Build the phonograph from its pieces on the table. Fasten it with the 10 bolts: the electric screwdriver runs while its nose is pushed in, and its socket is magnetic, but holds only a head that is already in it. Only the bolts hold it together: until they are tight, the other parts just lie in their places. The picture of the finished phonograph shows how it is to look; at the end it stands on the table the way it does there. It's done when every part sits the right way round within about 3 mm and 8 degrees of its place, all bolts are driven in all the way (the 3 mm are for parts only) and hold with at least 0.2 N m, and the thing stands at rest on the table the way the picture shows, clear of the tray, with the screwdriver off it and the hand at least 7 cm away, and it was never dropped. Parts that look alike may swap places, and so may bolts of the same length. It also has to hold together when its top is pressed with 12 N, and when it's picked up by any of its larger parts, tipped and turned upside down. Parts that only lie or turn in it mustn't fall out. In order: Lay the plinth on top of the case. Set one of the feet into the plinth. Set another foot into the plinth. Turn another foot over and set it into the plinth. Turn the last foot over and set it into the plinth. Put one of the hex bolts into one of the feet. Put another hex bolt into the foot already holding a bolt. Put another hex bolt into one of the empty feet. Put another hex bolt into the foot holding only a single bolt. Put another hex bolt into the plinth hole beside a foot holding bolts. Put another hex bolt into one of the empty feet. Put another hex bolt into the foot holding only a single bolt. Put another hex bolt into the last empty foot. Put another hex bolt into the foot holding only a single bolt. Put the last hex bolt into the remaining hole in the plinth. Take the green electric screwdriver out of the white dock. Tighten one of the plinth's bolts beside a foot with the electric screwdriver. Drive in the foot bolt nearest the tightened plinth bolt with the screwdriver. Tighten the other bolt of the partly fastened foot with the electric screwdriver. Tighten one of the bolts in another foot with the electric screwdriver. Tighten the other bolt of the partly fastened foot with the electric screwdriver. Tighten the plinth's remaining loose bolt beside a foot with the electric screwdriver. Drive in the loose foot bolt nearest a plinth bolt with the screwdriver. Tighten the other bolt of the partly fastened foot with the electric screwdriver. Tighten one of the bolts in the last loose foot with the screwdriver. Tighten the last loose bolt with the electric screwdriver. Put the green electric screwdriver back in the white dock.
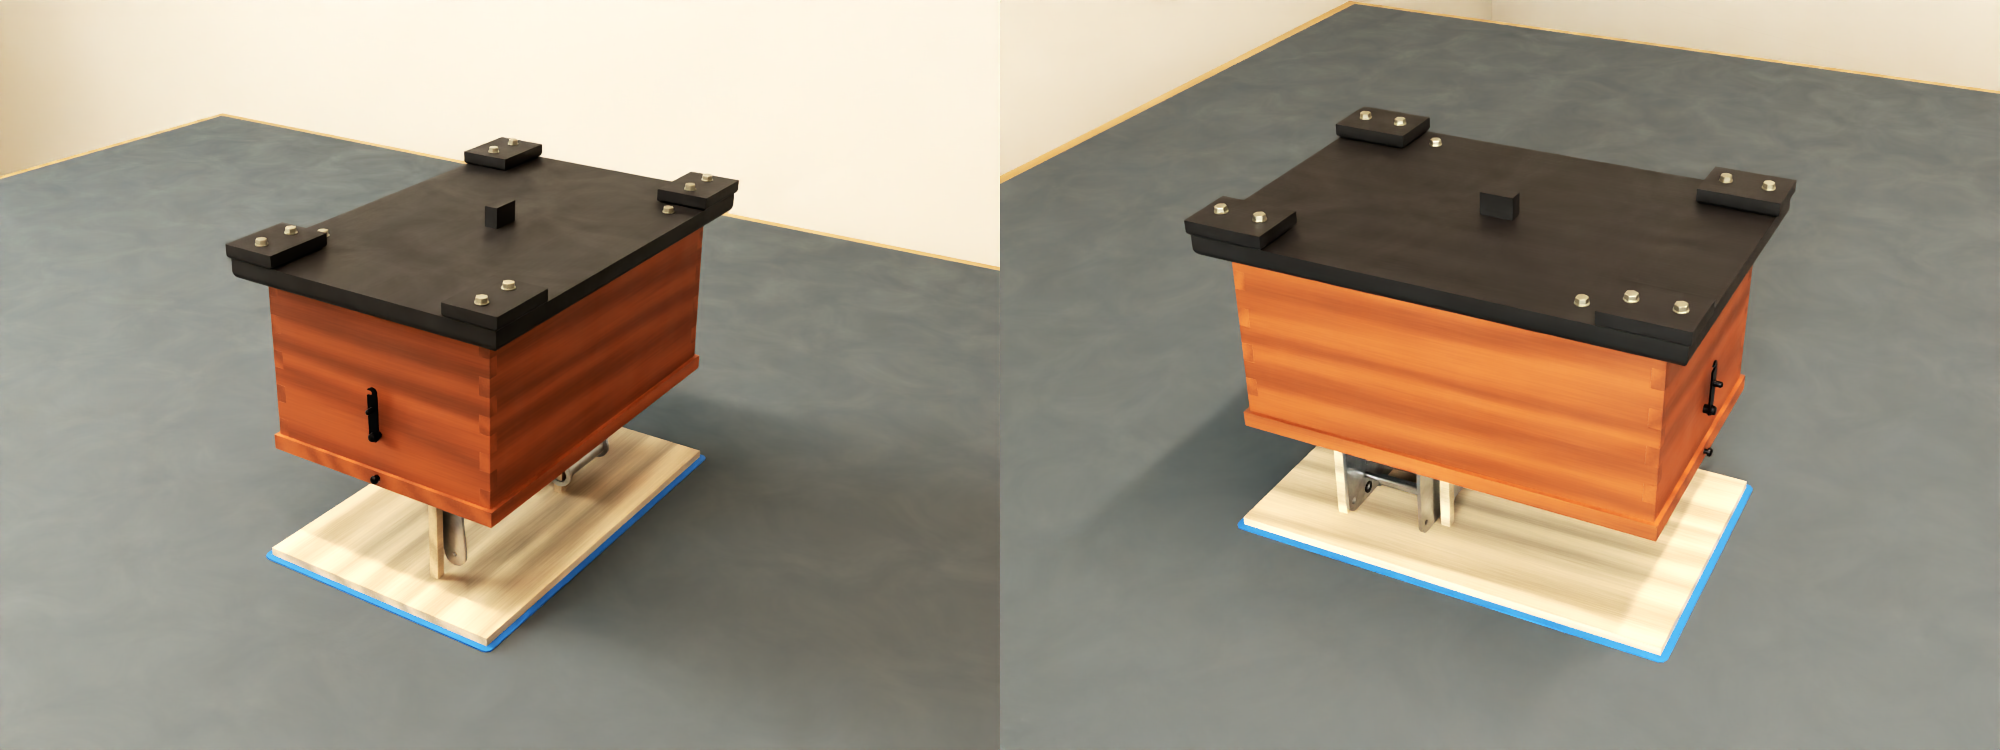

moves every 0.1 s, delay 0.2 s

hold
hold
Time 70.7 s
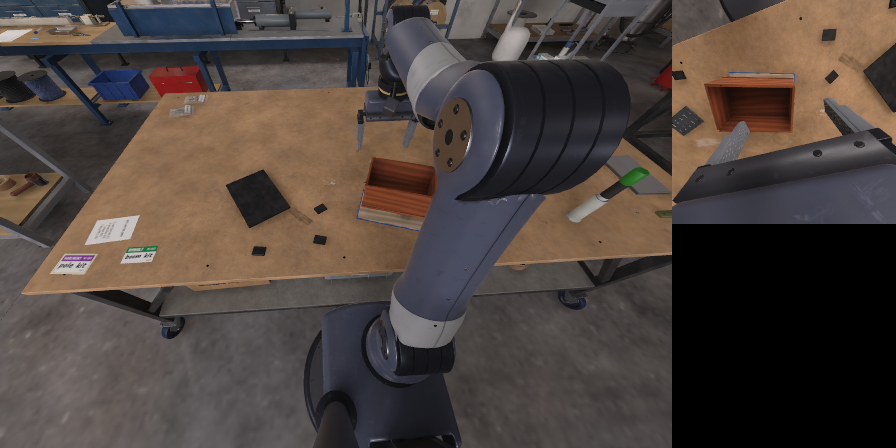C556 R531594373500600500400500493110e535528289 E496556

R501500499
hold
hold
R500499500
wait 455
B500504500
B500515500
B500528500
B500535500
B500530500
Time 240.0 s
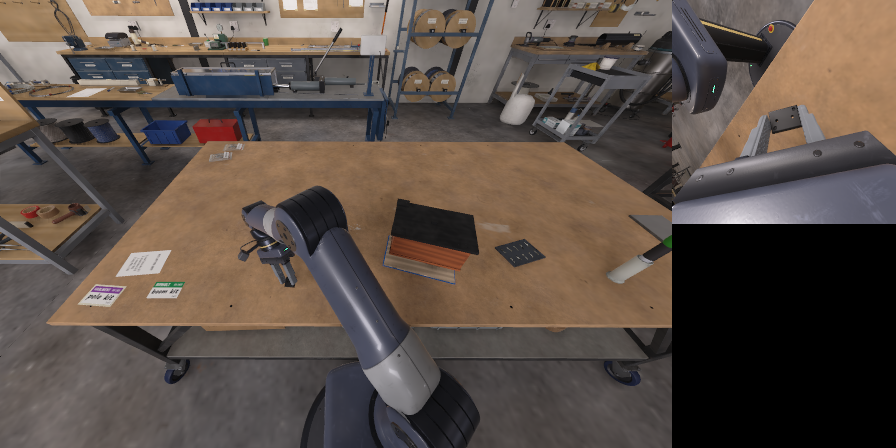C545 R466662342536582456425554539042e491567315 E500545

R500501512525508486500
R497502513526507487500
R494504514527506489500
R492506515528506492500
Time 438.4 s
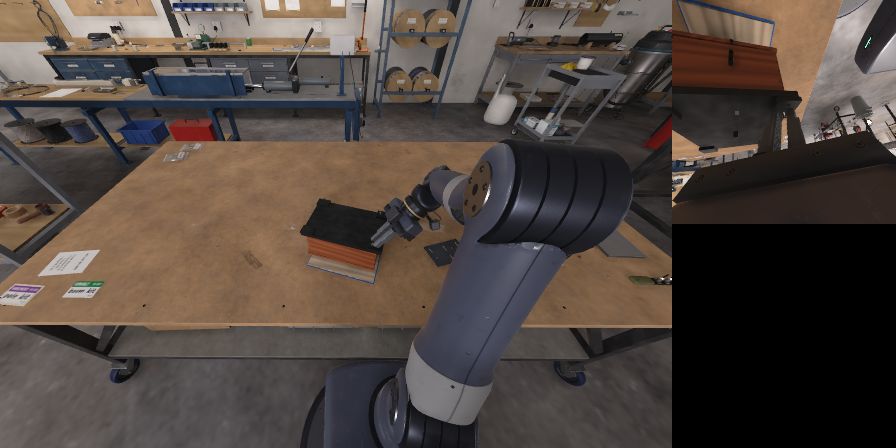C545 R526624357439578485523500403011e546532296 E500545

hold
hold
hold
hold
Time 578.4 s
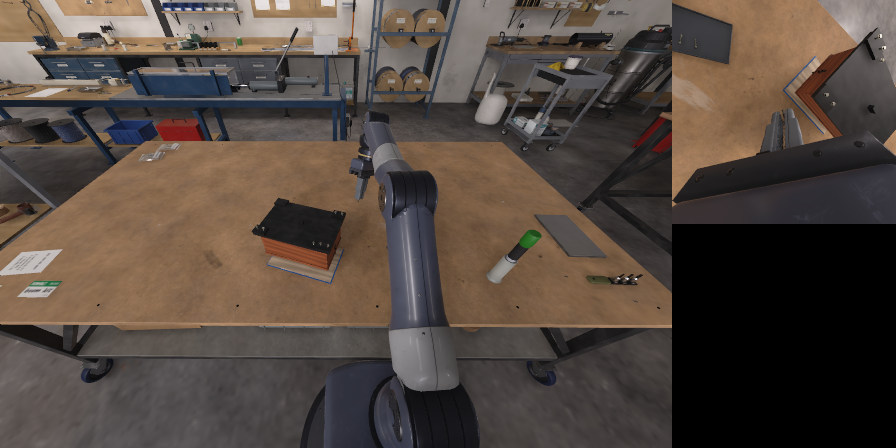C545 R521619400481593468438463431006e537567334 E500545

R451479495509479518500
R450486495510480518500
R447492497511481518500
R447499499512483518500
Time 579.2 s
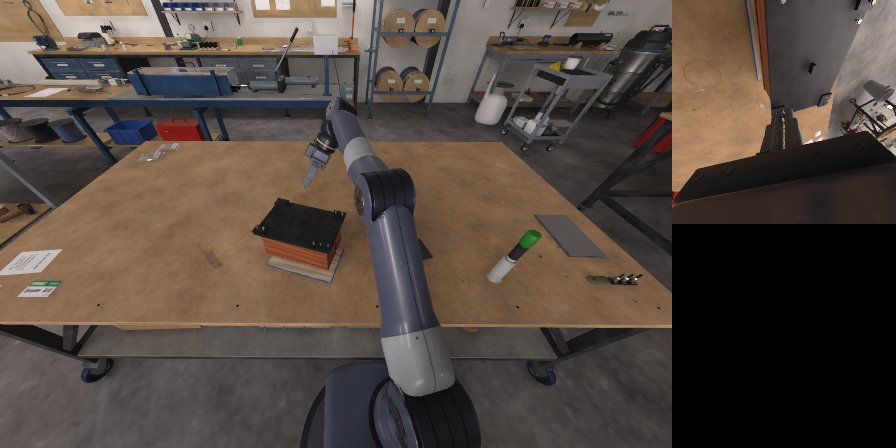C545 R476607400449583477505477403006e525564331 E500545

R471521503508496510500
R480522503506498506500
R489518502503499503500
R497511500501500502500
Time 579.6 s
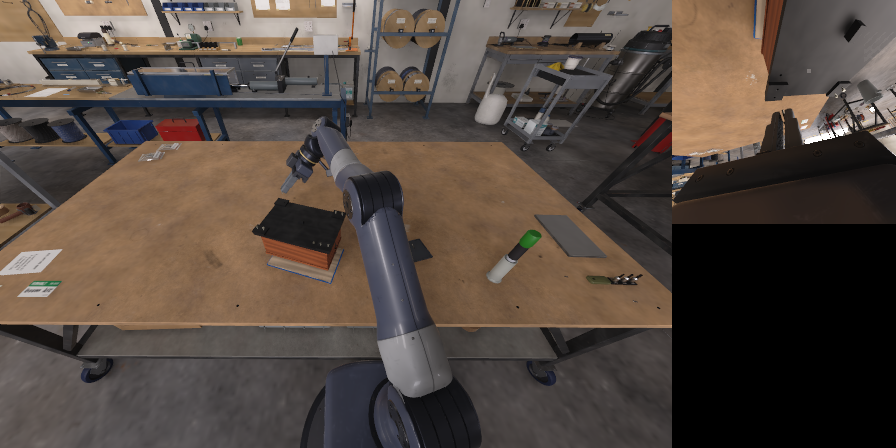C545 R458615402436575482520494402006e521566331 E500545

R501507499
hold
R501500499
hold
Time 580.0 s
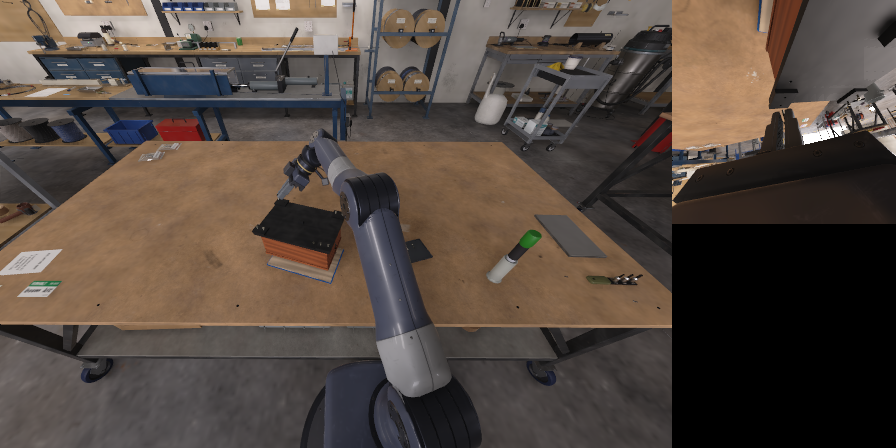C545 R455621402433573484521498402006e520567331 E500545

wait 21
R501500499
R500502500
R500503500
R501503500
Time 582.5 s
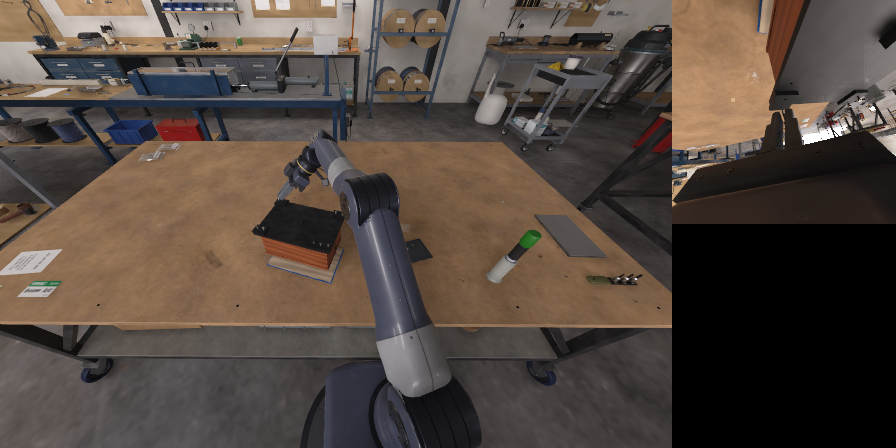C545 R455621402434573484521497402006e520567331 E500545

R501503499
R501503499
hold
hold
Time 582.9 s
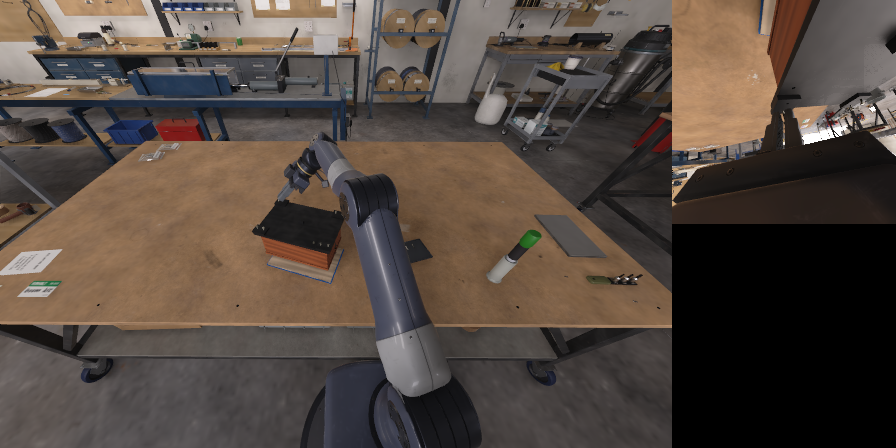C545 R455623403434573484521497402006e519568332 E500545

hold
hold
hold
hold
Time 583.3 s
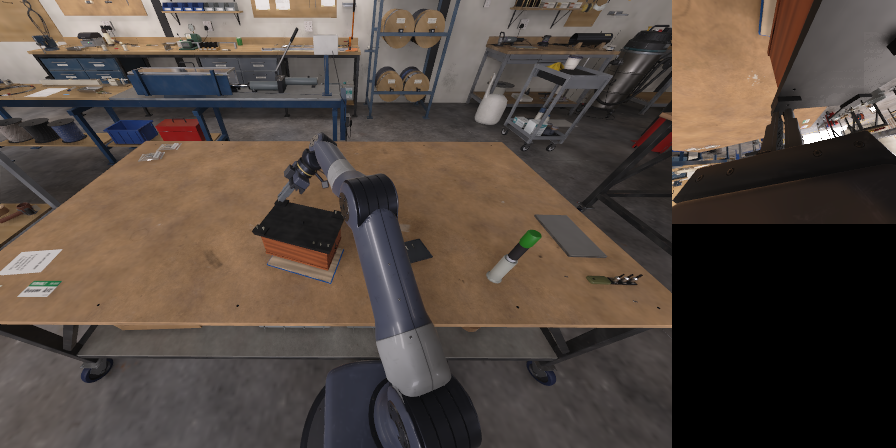C545 R455624403434573484521497402006e519568332 E500545

hold
hold
R501499499501500500514
R501499499501500500505
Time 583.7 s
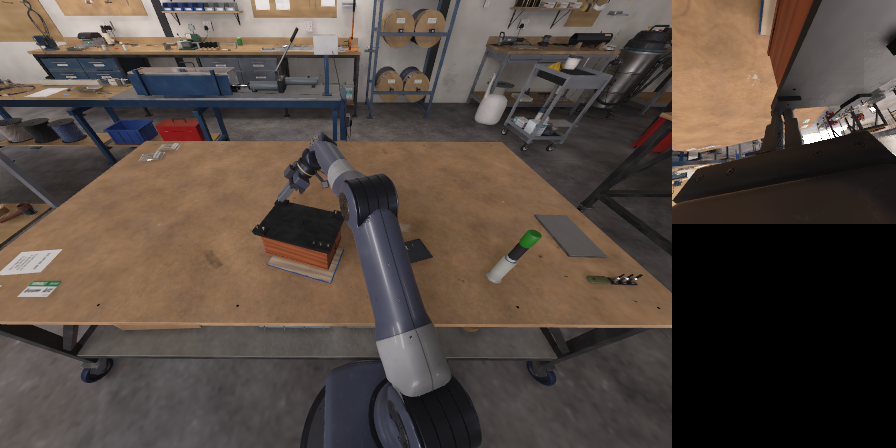C545 R455623403434573484521497402006e519568332 E500545

hold
hold
hold
hold
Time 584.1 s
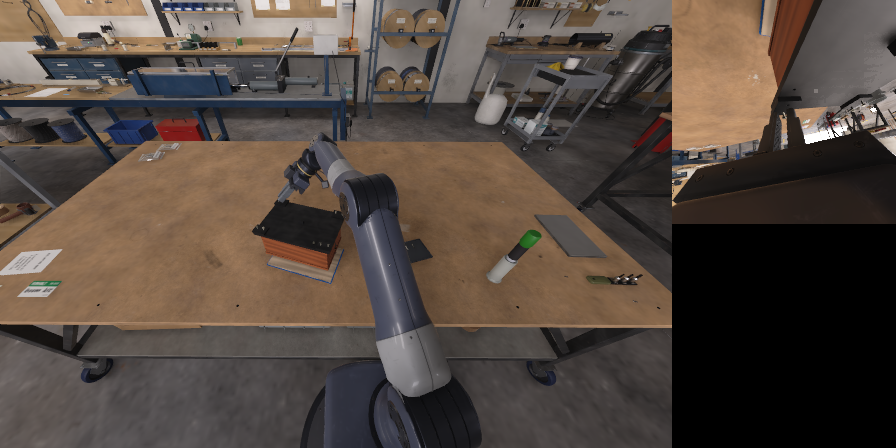C545 R455624403434573485521498402011e519568332 E500545

hold
hold
hold
hold
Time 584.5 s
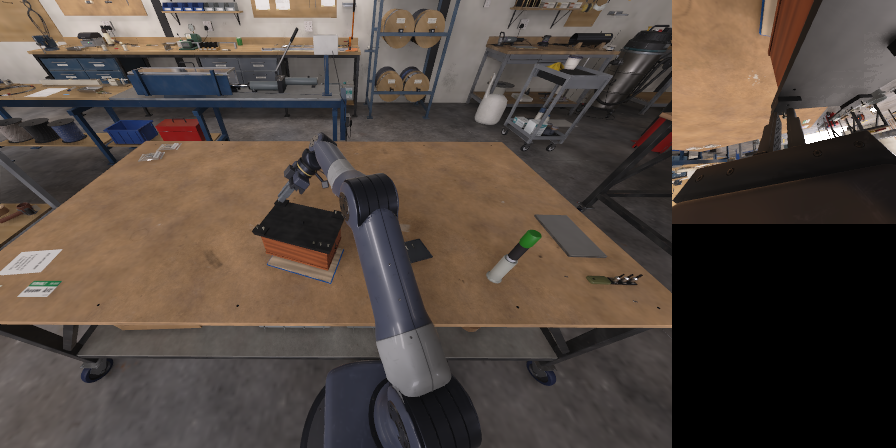C545 R455624403434573485521498402011e519568332 E500545

hold
hold
hold
hold
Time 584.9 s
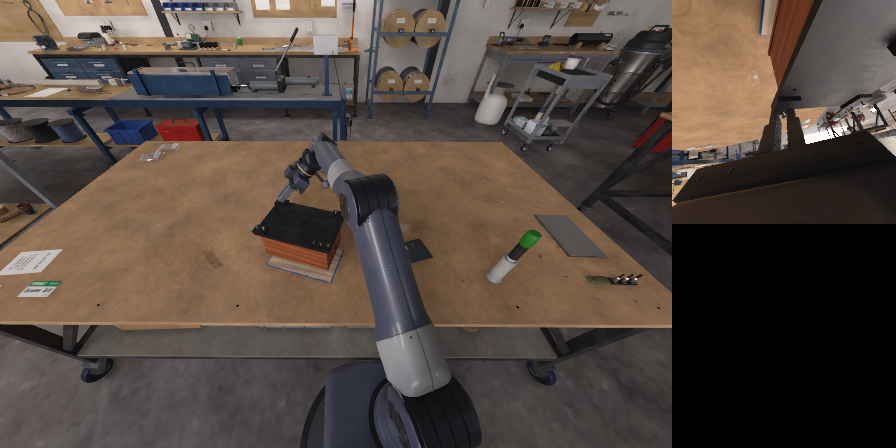C545 R455624403434573485521498402011e519568332 E500545

hold
hold
hold
hold
